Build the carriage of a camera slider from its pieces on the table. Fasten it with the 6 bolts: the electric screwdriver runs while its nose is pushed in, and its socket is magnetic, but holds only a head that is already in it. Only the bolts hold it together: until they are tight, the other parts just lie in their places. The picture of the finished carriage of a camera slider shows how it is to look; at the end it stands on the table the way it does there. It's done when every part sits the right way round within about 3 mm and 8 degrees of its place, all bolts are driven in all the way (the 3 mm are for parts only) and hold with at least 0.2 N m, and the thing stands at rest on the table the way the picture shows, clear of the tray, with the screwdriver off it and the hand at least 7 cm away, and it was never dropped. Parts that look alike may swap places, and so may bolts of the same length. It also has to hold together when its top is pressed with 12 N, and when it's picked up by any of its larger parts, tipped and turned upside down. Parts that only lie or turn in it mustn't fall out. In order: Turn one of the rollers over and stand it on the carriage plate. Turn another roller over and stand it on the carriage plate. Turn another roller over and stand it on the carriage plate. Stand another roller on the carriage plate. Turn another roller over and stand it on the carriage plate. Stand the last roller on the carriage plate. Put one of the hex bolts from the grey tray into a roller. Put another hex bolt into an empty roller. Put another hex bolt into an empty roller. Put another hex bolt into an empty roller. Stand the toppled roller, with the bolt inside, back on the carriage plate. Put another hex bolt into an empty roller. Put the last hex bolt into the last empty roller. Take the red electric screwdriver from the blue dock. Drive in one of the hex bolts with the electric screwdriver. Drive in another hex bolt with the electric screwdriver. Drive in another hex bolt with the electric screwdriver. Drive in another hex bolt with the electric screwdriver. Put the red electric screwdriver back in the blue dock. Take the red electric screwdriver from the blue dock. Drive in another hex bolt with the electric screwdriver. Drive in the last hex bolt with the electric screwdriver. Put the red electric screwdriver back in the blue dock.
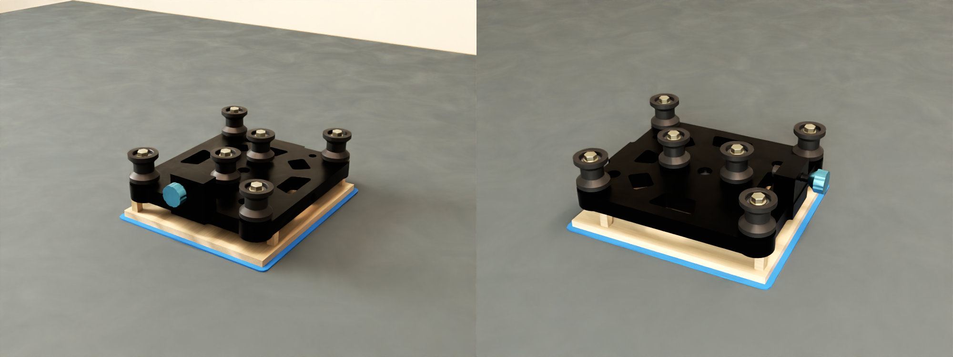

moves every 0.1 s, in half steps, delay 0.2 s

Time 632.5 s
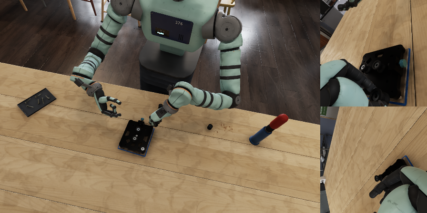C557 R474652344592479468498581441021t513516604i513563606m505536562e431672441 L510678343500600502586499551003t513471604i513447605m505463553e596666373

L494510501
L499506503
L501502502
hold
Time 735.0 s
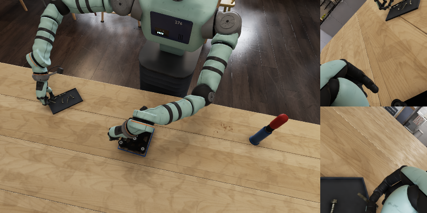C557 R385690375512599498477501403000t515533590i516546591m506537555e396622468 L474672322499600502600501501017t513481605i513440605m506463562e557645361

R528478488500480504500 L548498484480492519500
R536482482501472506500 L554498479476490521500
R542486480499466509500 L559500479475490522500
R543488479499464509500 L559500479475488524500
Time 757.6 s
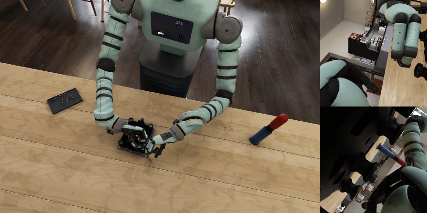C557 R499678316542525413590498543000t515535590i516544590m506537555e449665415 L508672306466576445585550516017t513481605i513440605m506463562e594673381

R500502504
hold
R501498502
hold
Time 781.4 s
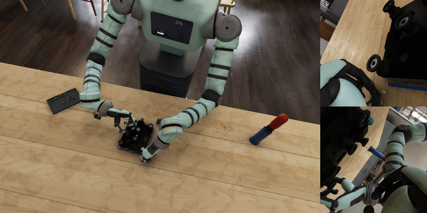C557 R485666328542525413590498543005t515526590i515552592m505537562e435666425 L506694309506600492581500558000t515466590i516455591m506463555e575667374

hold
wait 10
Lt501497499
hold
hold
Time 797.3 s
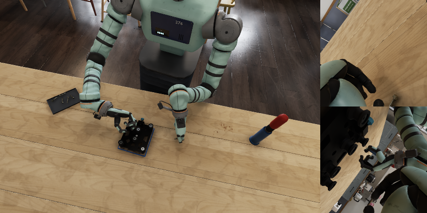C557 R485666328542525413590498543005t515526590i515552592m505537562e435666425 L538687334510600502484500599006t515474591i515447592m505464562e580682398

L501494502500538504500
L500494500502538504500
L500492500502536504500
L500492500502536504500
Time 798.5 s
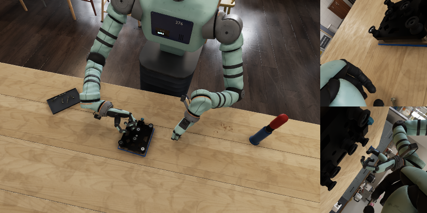C557 R485666328542525413590498543005t515526590i515552592m505537562e435666425 L537686333502600499567500574006t515474591i515447592m505464562e608673387

L500494500503538501500
L498494501503538503500
L498492501503538503500
L500494500503536501500
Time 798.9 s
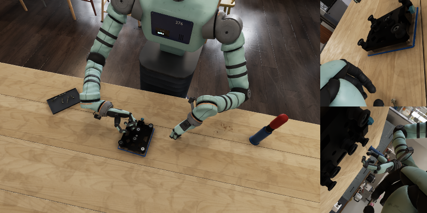C557 R485666328542525413590498543005t515526590i515552592m505537562e435666425 L536685332500600500585499552006t515474591i515447592m505464562e612668383

L498494501503536501500
L498494501503538501500
L498494501503538501500
L498494501504538500500e484488478
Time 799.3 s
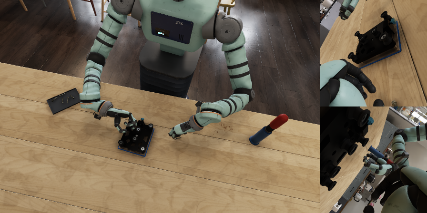C557 R485666328542525413590498543005t515526590i515552592m505537562e435666425 L536684332499600503597500526006t515474591i515447592m505464562e614665379

L498494501504538500500
L498494501504536498500
L498494501502536499500
L498492501502538499500
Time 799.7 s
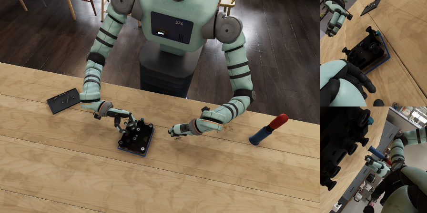C557 R485666328542525413590498543005t515526590i515552592m505537562e435666425 L535683332499600505600501497006t515474591i515447592m505464562e611661374

L498492501504538498500
L498494501504538498500
L498494501502538499500
L498494501502536499500
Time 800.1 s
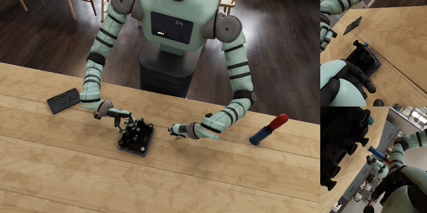C557 R485666328542525413590498543005t515526590i515552592m505537562e435666425 L534682332502600507595501468006t515474591i515447592m505464562e608657368

L498494501504536498500
L496494502503538497500
L498494501501538497500
L498492501501536497500e464482481
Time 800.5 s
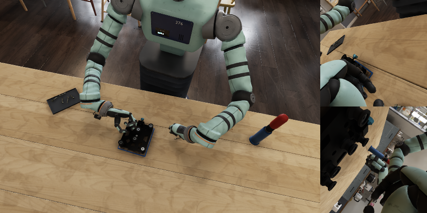C557 R485666328542525413590498543005t515526590i515552592m505537562e435666425 L534682332504600509582502443006t515474591i515447592m505464562e603652363

L496492502501536497500
L496494502501538497500
L499494503501536497500
L499494503501530497500
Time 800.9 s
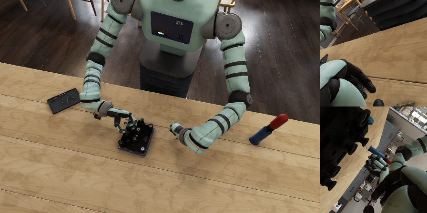C557 R485666328542525413590498543005t515526590i515552592m505537562e435666426 L533681332508599508563501422006t515474591i515447592m505464562e596648359

L499494503501526497500
L499494503501516497500
L501496502499508498500
hold
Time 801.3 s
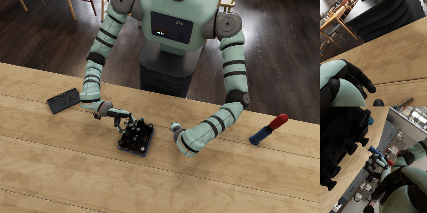C557 R485666328542525413590498543005t515526590i515552592m505537562e435666426 L533681332511599507542501409006t515474591i515447592m505464562e591643355

hold
hold
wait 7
L501502502
L503508503500502500500
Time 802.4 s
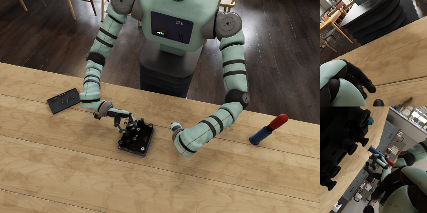C557 R485666328542525413590498543005t515526590i515552592m505537562e435666426 L533680332512599506539501408006t515474591i515447592m505464562e590642355

L507522506501504502500
L509536507500504500500
L509542507500504500500
L509542507500504500500
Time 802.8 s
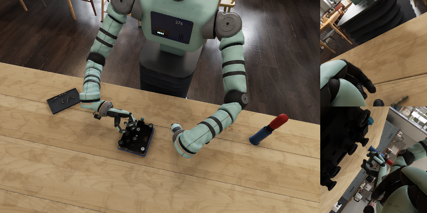C557 R485666328542525413590498543005t515526590i515552592m505537562e435666426 L534685332511599506537502407006t515474591i515447592m505464562e590644356

L506534504
L502528504
L500520504
L501512502
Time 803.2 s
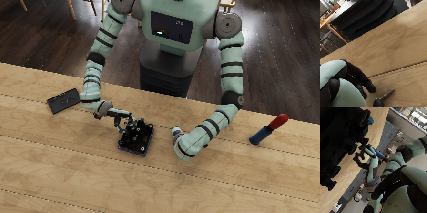C557 R485666328542525413590498543005t515526590i515552592m505537562e435666426 L535693333512599506536502407006t515474591i515447592m505464562e589649358

L501506502
hold
L501498502
hold
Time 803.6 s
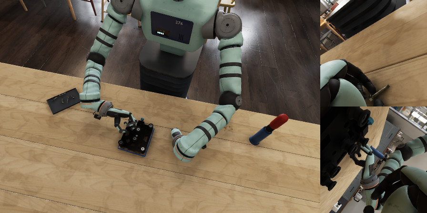C557 R485666328542525413590498543005t515526590i515552592m505537562e435666426 L535697333512599506536502407006t515474591i515447592m505464562e588651360

hold
Li500500499
hold
Li501503500
Lt500501500i500501500
Lt500498499i500504499m500500499
Lt500495497i500505497m500500497
L501498502t500495498i501505498
L501500502t500496499m500500497
Lt500499500i500501500m500500497
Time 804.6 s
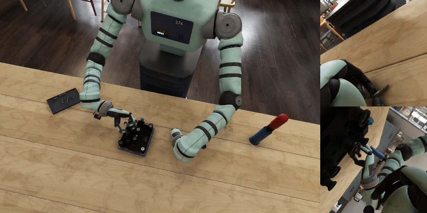C557 R485666328542525413590498543005t515526590i515552592m505537562e435666426 L535697333512599506536501407001t515471589i515451590m505464560e588651360

L501498502t500498500i500502500
L501498502t500497500i500503500m501500497
L501500502
Lt500497499i500503499m500500498
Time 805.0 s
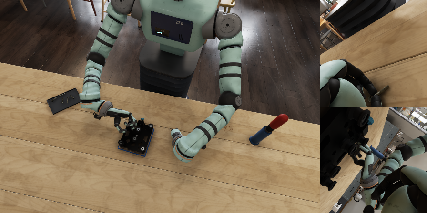C557 R485666328542525413590498543005t515526590i515552592m505537562e435666426 L535698333512599506536501407000t515468589i516453590m505464557e587651360

Lt500498500i500502500m500499499
hold
Lt500497499i500503499m500499499
Lm500499499
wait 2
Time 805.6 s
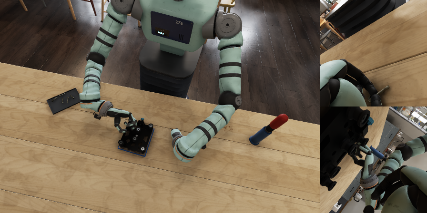C557 R485666328542525413590498543005t515526590i515552592m505537562e435666425 L535698333512599506536501407000t515467589i516455590m506462553e587651360

Lt500497499
hold
Le508474483
hold
L501500502t500498500i500502500
Lm500500501
L501498502
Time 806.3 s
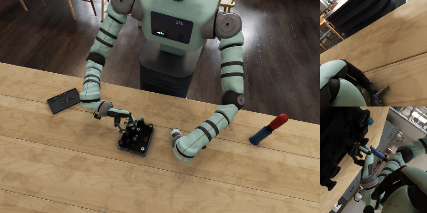C557 R485666328542525413590498543005t515526590i515552592m505537562e435666425 L535698333512599506536501407000t515467589i516455590m506462553e589648358

L501494502
L501486502
L501478502
L502476504m500500501
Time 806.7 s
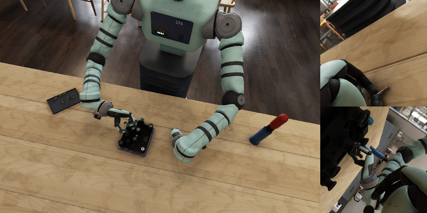C557 R485666328542525413590498543005t515526590i515552592m505537562e435666425 L535697333512599506536501407000t515467589i516455591m506462554e589648357

L502476504
L499480503
L501488502
L501492502
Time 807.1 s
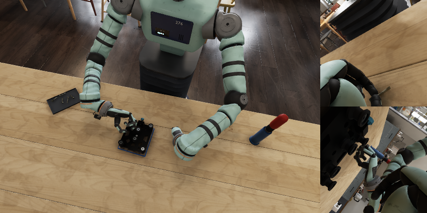C557 R485666328542525413590498543005t515526590i515552592m505537562e435666426 L535693333512599506536501407000t515467589i516455591m506462554e591646356

hold
hold
hold
hold
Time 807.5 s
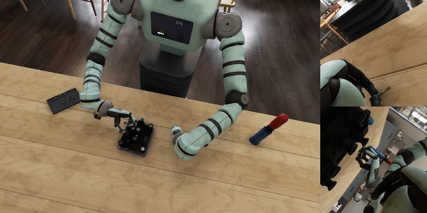C557 R485666328542525413590498543005t515526590i515552592m505537562e435666426 L535691333512599506536502407000t515467589i516455591m506462555e591645356

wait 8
Lt500498500
hold
Li500503498
Li501503498
hold
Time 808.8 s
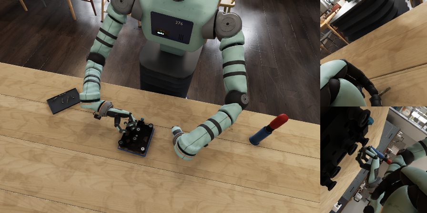C557 R485666328542525413590498543005t515526590i515552592m505537562e435666426 L535691333512599506536502407000t515467590i516455591m506462555e591645356

hold
hold
hold
hold
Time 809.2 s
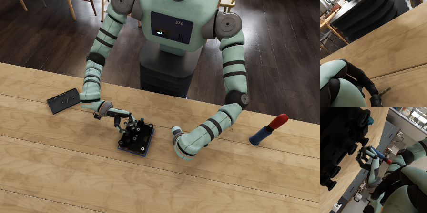C557 R485666328542525413590498543005t515526590i515552592m505537562e435666426 L535691333512599506536502407000t515467590i516455591m506462555e591645356

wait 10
R500496500502502499500 L501494502t501498499
R503496497506506498500 L498488501499500503500
R506496493509512496500 L490478498496498506500
R509494490515516494500 L482472494496496510500
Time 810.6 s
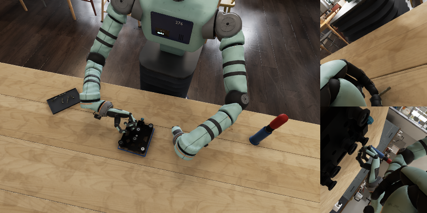C557 R485666328542525413590498543005t515526590i515552592m505537562e435666425 L535691333512599506536502407000t515467590i516455591m506462555e591645356

R510494487520520491500 L472470490493492518500t500498499
R510494483521524489500 L464468487491490524500
R510494483521526489500 L459470485488490527500
R510494483520524487500 L454470483485488530500
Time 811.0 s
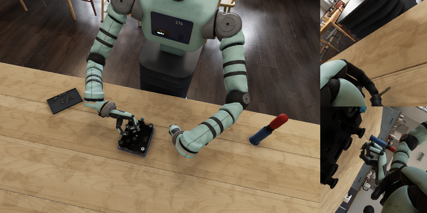C557 R487666324531535412595488529005t515526590i515552592m505537562e435666425 L530685331501600502539501408000t515467590i516455591m506462555e591644356

R509494481520524485500 L454472483485488530500
R509496481520524485500 L456476484485490530500
R510494483519522483500 L461478486483492531500
R510494483518522481500 L469482489482494529500
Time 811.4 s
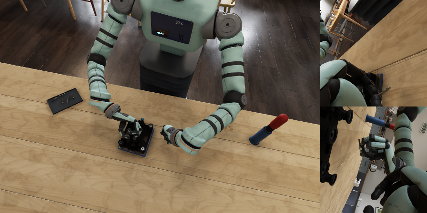C557 R488666320519547414596475508005t515526590i515552592m505537562e436665423 L520680326480597491547501412000t515467590i516455591m506462555e590648358

R510496483516520482500 L475484491480496530500
R510496483516520480500 L478486494481496532500
R509496481513520479500 L478488494481496532500
R508496483512518482500 L478488494480498530500
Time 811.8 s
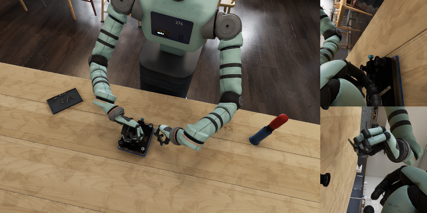C557 R490666315513556418592462488005t515526590i515552592m505537562e439665420 L512676323459588477550501414000t515467590i516455591m506462555e590654361

R505496487509516485500 L481488495482498529500
R504496490505512487500 L481488495482498529500
R505496496503506492500 L480490493482498529500
R502496499501504497500 L481490495483498527500
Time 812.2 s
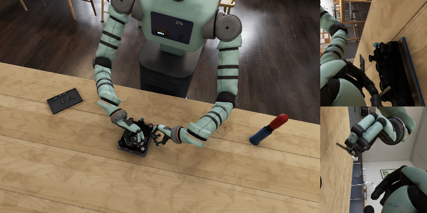C557 R491666311510561421584453474005t515526590i515552592m505537562e444666418 L508673321443575466552501414000t515467590i516455591m506462555e589661367

L483490496482498525500
L482490494482498525500
L483490496484498524500
L483492496485498522500e472520525
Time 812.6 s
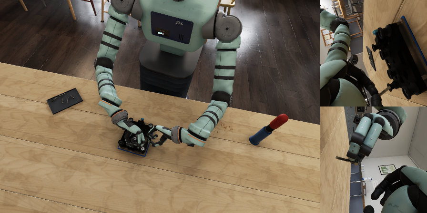C557 R492666310510562422581450470005t515526590i515552592m505537562e446667418 L504671320430556457553500415000t515467590i516455591m506462555e587667373

L486494497487498521500
L486494497487498521500
L486498497486498519500
L488508498489498515500e491506510
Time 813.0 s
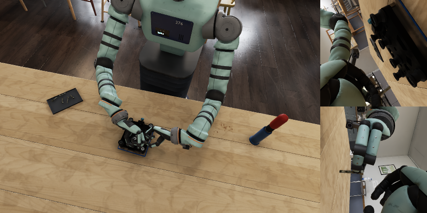C557 R492666310510562422581450471005t515526590i515552592m505537562e446667418 L500670318422539451554501416000t515467590i516455591m506462555e582672378

L494516501495500509500
L498518501497500503500e503500501
L498516501
L501514502
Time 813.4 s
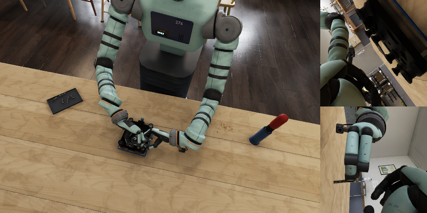C557 R492666310510562422581450471005t515526590i515552592m505537562e446667418 L497672317419526448554501416000t515467590i516455591m506462555e579673381

L501508502
hold
L501498502
hold
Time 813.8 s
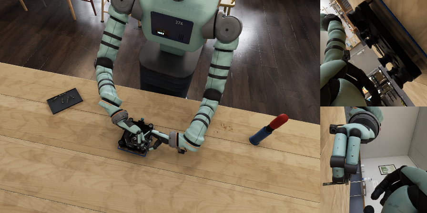C557 R492666310510562422581450471005t515526590i515552592m505537562e446667418 L497675317419525447554500416000t515467590i516455591m506462555e580674382

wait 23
Li500502499
hold
hold
hold
hold
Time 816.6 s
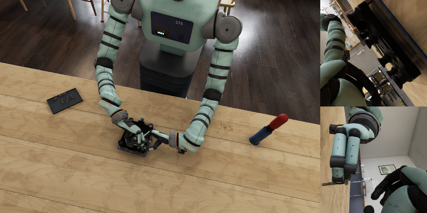C557 R492666310510562422581450471005t515526590i515552592m505537562e446667418 L497675317419525447554500416000t515467590i516455591m506462555e580674382

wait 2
L499498503
L499500503
L501504502
L502506504
L502504504
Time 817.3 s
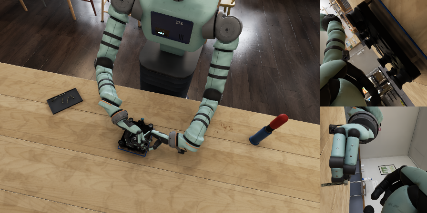C557 R492666310510562422581450471005t515526590i515552592m505537562e446667418 L497675317419525447554500416000t515467590i516455591m506462555e580674382

L501502502
hold
hold
hold
